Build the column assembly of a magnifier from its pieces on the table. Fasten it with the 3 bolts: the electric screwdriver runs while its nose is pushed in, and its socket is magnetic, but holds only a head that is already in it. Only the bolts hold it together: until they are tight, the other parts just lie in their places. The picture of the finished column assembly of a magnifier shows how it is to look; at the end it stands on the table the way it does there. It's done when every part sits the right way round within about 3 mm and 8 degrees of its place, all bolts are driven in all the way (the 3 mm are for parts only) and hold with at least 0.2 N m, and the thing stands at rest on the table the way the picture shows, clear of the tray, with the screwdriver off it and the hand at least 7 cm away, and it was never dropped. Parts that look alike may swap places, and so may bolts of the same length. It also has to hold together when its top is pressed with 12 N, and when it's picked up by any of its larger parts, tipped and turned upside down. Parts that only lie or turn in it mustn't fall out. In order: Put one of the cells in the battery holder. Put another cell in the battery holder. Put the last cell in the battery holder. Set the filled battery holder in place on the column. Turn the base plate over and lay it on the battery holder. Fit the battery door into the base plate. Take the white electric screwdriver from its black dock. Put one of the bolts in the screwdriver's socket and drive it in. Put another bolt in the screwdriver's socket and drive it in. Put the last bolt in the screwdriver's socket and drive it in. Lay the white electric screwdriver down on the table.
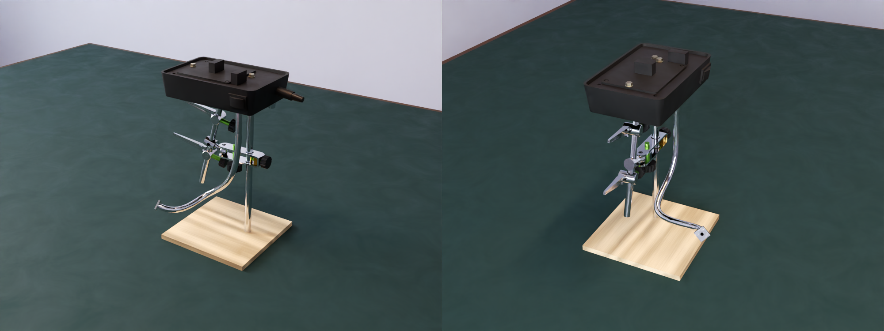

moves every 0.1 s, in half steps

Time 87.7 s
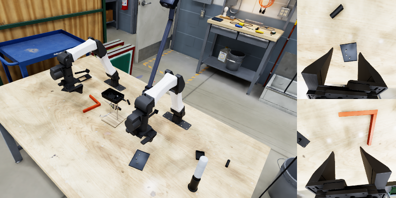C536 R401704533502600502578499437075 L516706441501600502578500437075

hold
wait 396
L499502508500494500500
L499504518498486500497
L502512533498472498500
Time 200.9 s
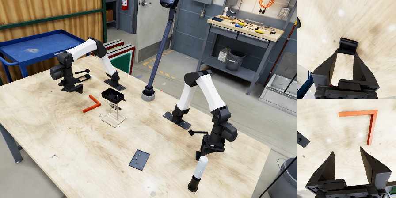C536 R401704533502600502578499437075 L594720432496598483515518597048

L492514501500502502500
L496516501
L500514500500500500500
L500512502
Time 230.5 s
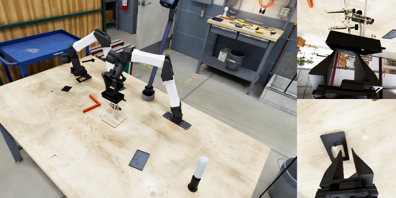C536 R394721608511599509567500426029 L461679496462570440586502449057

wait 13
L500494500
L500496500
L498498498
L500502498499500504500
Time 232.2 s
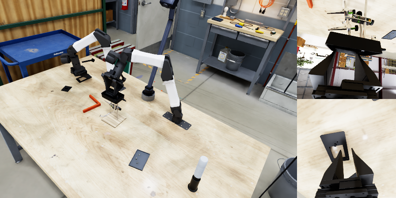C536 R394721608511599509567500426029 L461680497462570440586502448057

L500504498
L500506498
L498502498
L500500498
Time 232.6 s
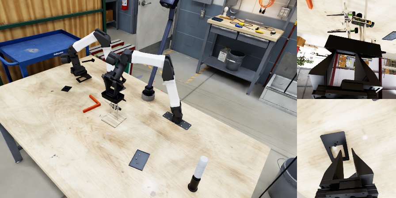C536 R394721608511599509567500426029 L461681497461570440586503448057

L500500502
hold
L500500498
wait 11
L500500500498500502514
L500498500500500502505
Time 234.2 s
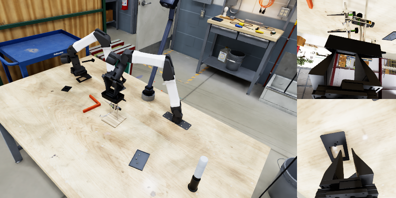C536 R394721608511599509567500426029 L461681497461569440586503448066

L500496500
L499494504
hold
hold
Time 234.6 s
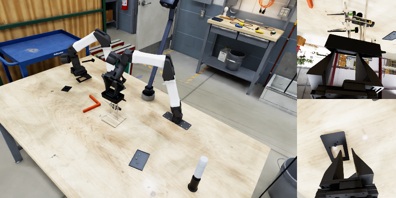C536 R394721608511599509567500426029 L461681497461569440586503448062

hold
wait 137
R498502502500500500503
R498504502502500502500
R498508502504502503495
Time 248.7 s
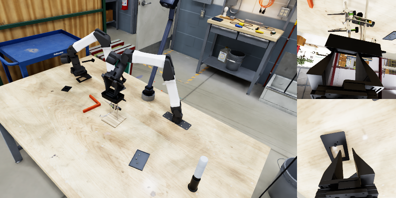C536 R394721608510599510567500426032 L461681497461569440586504448062

R499514506504506503500
R497518506
R497524504504504501500
R499528504504504501497
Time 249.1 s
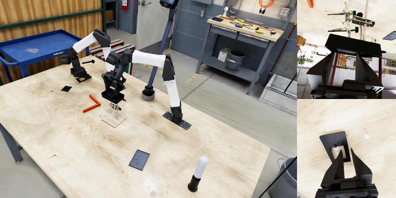C536 R393724609509599511565503424026 L461681497461569440586504448062

R501526504502504500507
R502520502
R500514502
R502512502502500498500
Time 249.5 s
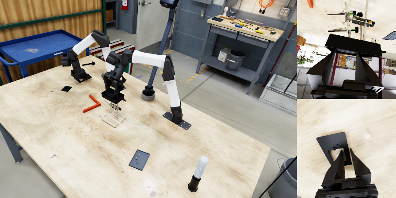C536 R393728609509599512564503423023 L461681497461569440586504448062

hold
hold
R500502502500502500484
hold
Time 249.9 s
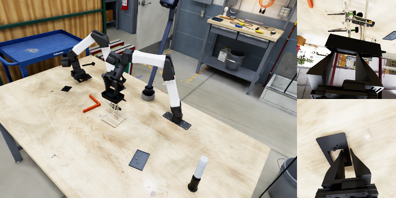C536 R394728609509599512564503423018 L461681497461569440586504448062

hold
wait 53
R496496499502500502500 L500496500
R494484497 L498492498500498500500
R492472486498502510500 L498484500502500500500
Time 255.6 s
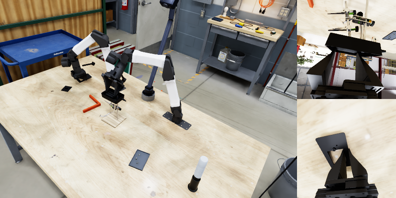C536 R394727609509599512564503423013 L461680496461569439586504449062

R489458472495504517500 L498474500504502501494
R490450452489508527500 L498466500513504506500
R493448434486514534500 L498460502524508512488
R498448416477516541500 L499458504535514518500
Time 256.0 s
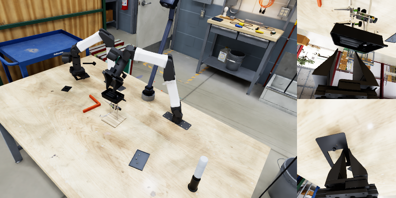C536 R392719598490599503558508419013 L460674497455574449583514447048

R503450403468516545500 L498454510544520524494
R508448396462516544500 L498450514547526531500
R512446395456514541500 L497446518544530536497
R519440394451510536500 L496444522544534538500
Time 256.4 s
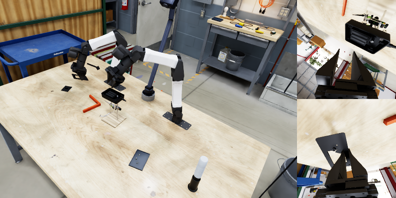C536 R394709577463590479548499412013 L459665500434573484567548443039

R526436397448506531500 L497444526540538538500
R532430400445502527500 L501448527538542539500
R539426405443500523500 L507450528534544538500
R541422408440496518500 L518450525532546538500
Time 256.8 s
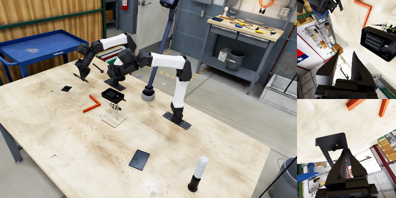C536 R402697558450571450548474416013 L460655505418553522534576445039

R537424407439494514500 L528446523528546539500
R529424404437494509500 L540452517522544538500
R522420400434492505500 L544458514516540535500
R520412400433488500500 L543470510511534528500
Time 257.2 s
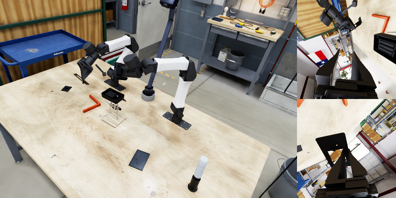C536 R408685540452544424551444435013 L467647509419528552499588452039

R523408403434484496500 L533480506507524519500
R534404411434480492500 L522490502504514511500
R546400421435476489500
R561396432437470487500
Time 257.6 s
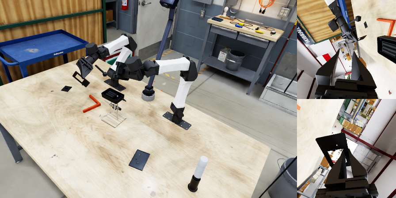C536 R416669524465514407550419469013 L470645509423521560490589455039

R573394442438466485500
R584396460442462484500
R593396480444456482500
R600400499448452483500
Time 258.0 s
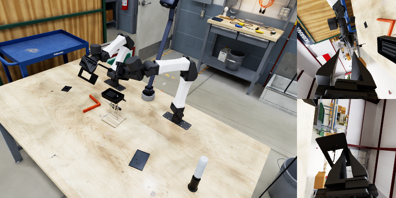C536 R432653517490484402539408511013 L470645509423521560490589455039

R605406514451450481500
R601418526456452484500
R589432534464454488500
R569448534471462491500
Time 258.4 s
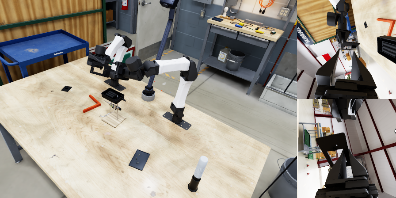C536 R449641521517461410518411542013 L470645509423521560490589455039

R547462531479474494500
R528472523486486498500
R516480515490494500500
hold
